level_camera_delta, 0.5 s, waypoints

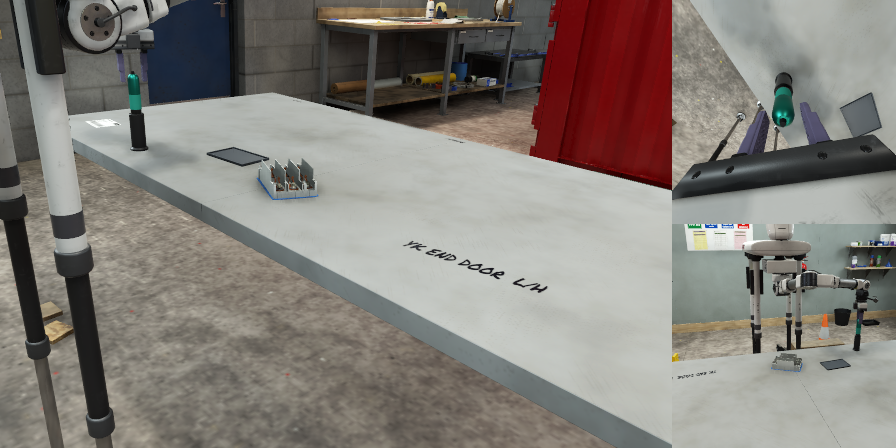R -529 253 1587, 0 100 0, 87 0 49, 44. Base. Camera 1210, 2 38 92, 100 -4 0

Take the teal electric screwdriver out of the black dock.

R500549501500500500500 B500500500
